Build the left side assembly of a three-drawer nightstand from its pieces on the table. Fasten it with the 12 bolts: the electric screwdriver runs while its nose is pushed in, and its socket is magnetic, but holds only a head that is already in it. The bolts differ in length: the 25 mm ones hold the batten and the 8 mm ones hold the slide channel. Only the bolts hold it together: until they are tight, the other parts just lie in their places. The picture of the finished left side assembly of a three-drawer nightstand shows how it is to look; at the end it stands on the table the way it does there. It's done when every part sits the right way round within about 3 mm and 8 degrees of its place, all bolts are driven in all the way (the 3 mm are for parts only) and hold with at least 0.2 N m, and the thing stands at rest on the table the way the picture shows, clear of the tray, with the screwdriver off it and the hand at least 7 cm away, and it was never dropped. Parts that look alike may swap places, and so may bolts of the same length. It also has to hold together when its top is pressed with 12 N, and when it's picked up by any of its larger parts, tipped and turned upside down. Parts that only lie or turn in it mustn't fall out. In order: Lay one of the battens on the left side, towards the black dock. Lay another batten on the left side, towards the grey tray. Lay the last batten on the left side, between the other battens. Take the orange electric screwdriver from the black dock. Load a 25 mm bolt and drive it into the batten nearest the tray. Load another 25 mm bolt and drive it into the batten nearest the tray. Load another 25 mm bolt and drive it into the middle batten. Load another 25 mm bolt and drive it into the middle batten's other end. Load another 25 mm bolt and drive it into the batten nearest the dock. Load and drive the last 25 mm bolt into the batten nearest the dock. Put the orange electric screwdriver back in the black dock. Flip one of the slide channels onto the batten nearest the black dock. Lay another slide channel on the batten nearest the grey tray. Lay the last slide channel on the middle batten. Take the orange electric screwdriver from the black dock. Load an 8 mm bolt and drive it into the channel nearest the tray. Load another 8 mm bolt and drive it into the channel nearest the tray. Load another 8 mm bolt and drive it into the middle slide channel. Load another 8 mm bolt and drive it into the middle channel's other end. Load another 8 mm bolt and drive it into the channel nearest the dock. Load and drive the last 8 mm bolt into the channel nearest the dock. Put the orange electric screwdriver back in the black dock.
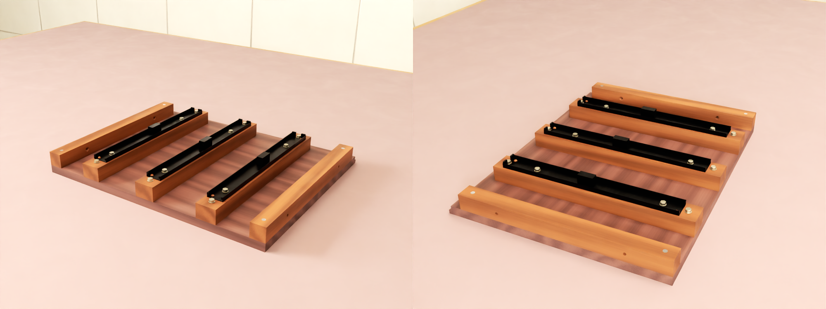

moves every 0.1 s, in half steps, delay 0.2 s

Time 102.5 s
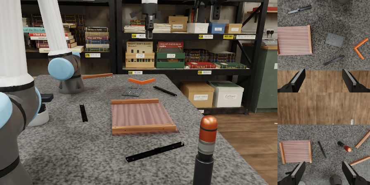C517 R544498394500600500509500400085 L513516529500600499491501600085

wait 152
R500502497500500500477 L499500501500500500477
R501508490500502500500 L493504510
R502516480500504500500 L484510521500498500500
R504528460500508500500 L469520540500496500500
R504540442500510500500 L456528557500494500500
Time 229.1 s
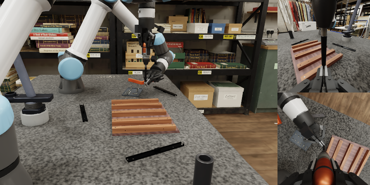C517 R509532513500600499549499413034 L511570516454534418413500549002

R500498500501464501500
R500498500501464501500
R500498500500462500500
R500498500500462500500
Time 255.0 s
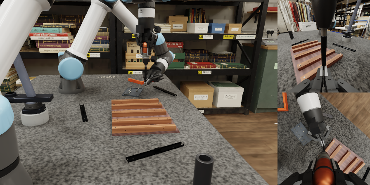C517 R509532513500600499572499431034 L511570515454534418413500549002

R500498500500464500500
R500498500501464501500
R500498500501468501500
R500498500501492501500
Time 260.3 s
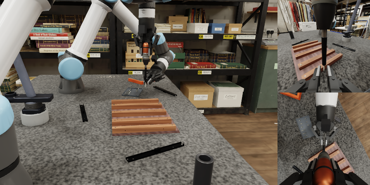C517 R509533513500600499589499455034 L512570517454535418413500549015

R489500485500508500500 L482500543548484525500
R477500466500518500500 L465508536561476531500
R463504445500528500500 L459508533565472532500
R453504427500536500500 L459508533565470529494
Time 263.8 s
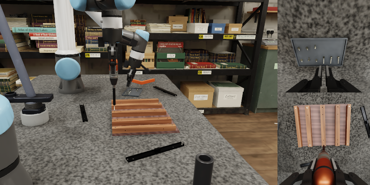C517 R476544459500600499509499400034 L487582549475597504481499402008

R499504501
hold
R500502500
hold
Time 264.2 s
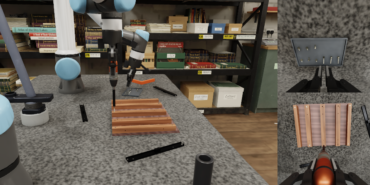C517 R475546459500600499509499400034 L487582549475597504481499402008

hold
hold
hold
hold
hold
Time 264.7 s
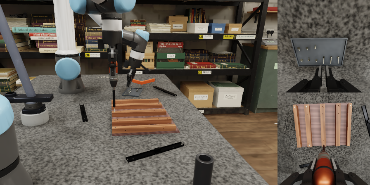C517 R475546459500600499509499400034 L487582549475597504481499402008

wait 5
R500502500
R500508500
R500510500
R500510500
R500510500
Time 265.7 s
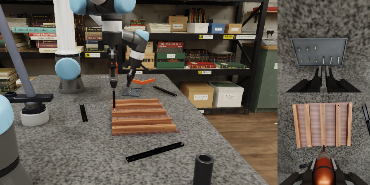C517 R475547459500600499509499400034 L487582549475597504481499402008

R500510500
R500508500
R500510500
R500510500
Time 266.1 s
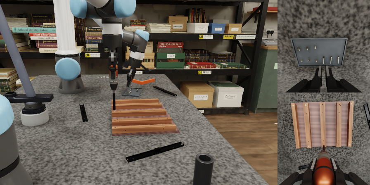C517 R475549459500600499509499400034 L487582549475597504481499402008

R499510499
hold
hold
R499508499
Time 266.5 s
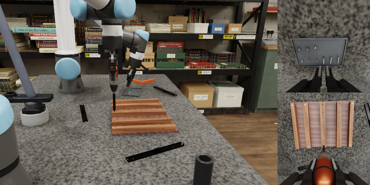C517 R475551459501600499509499400034 L487582549475597504481499402008

hold
hold
hold
hold
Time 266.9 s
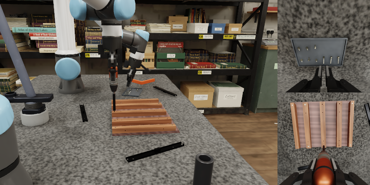C517 R475551459501600500509500400034 L487582549475597504481499402008

hold
hold
R499508499
hold
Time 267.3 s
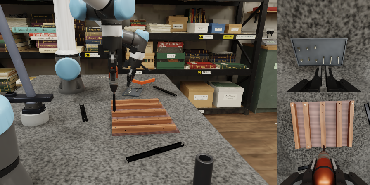C517 R475551459501600500509499400034 L487582549475597504481499402008

R499508499
hold
R499508499
hold
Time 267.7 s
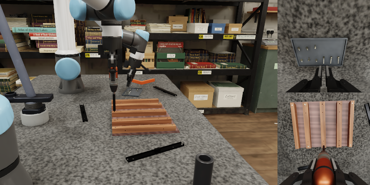C517 R475551459501600500509500400034 L487582549475597504481499402008

R499508499
R499510499
hold
hold
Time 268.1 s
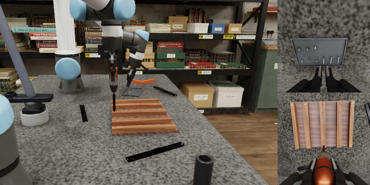C517 R475551459501600500509500400034 L487582549475597504481499402008

hold
hold
hold
R499510499
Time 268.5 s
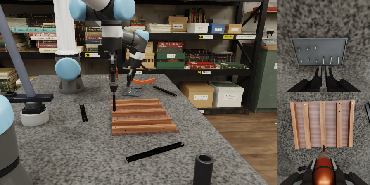C517 R475551459501600500509500400034 L487582549475597504481499402008

hold
R499508499
hold
hold
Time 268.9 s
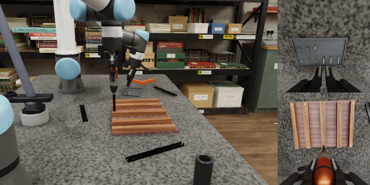C517 R475552459501600500509500400034 L487582549475597504481499402008

L500502500
R499510499 L500512500501500501500
L500522500501502501500
L500530500
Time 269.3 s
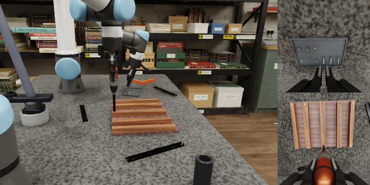C517 R475552459501600500509500400034 L487582549475597504481499402008

L500530500501502501500
L500524500
L500514500
L500506500
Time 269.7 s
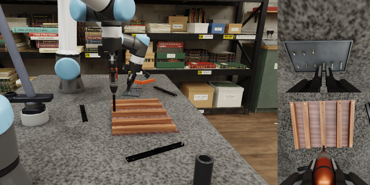C517 R475552459501600500509500400034 L487589549473596505480500402008

hold
hold
R499508499 L500504500499500499495
R499510499
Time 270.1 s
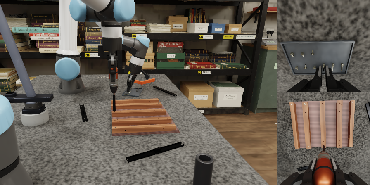C517 R475552459501600500509500400034 L487590549473596506480500402008

L500504500500500500500
hold
hold
hold
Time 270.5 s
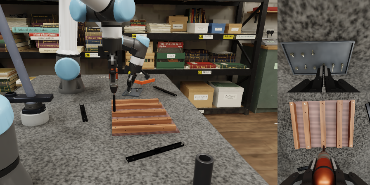C517 R475552459501600500509500400034 L487590549474596505480500402002

hold
hold
R499510499
hold
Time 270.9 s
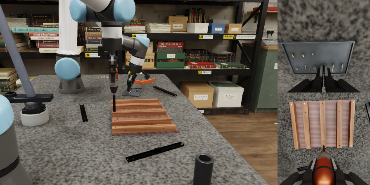C517 R475552459501600500509500400034 L487590549474596505480500402002

hold
R499508499
hold
hold
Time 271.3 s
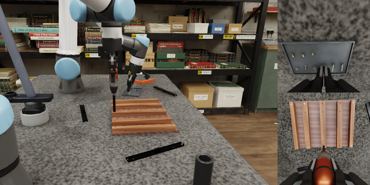C517 R475552459501600500509500400034 L487590549474596505480500402002

R499510499
hold
hold
hold
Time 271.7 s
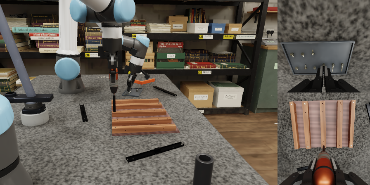C517 R475552459501600500510500400034 L487590549474596505480500402002

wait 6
R499508499499498501500 L499500499
R500502500499494501500 L499492499
R500490500500492500500 L500480500
R500472500500494500500 L500464500
R500458500 L500456500
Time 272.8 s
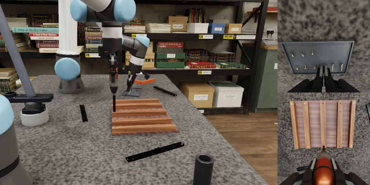C517 R475552459500600499511499401034 L487589549474596505480500402002

R500466500 L500464500
L500478500
L500490500
hold
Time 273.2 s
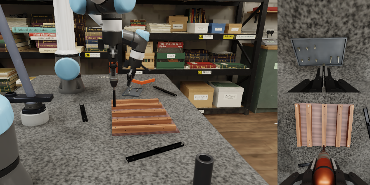C517 R475546459500600499514499401034 L487581549474596505480500402002

hold
hold
hold
hold
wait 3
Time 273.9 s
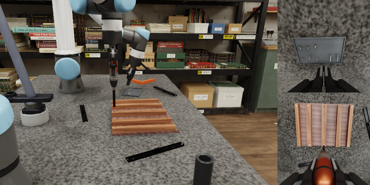C517 R475546459500600499514499401034 L487580549474596505480500402002

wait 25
R500490503 L501498499496504502500
R503478508 L506494497489510503500
R515464525 L511486491478522504500
R530454544500502500500 L518478484465534506500
R543450563 L523472480454544506500
R549450574500502500500 L526470478446550505500
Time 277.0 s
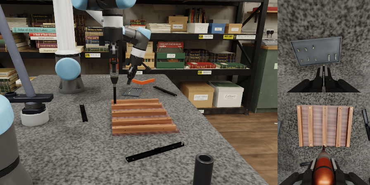C517 R477542462501600499514499401034 L488579548472596499471491405002

R553462581 L529470475443552500500
R556474587501502501500 L530474473440552497500
R558488588501504501500 L533480473439550493500
R557494589 L534486471436548490500
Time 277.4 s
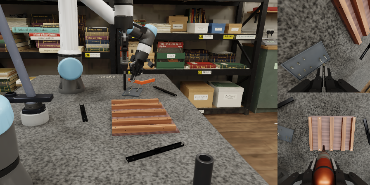C517 R487532477501600499512499401034 L494572543466591476441460430002

R557496589501502499500 L535490470436544487500
R555494588501502499500 L537496469437542483500
R548494578 L537496469435540479500
R540494566 L537496469434536478500
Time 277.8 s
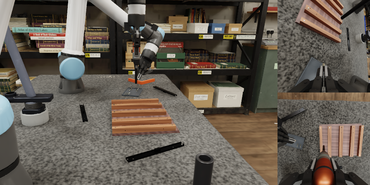C517 R499530497500600499510499401034 L501569537460577451420445479002

R531494547 L540496468432532473500
R520496529500502500500 L540496468432530471500
R509498517 L534498463435526468500
R503500506 L526502456438520468500
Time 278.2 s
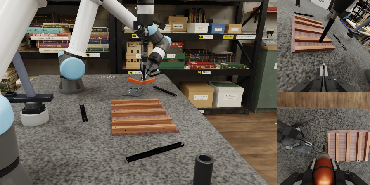C517 R508529511500600499510499400034 L509568530455557431411462526002

L509508451455514478500
L489516452478506491500
L481516461
L483512474
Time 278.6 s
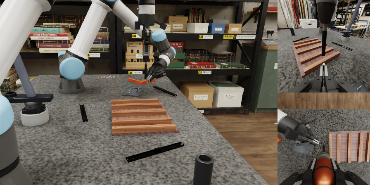C517 R509529513500600499509499400034 L514568522454537419413498549002

L492504488
L497502494
hold
L500500500
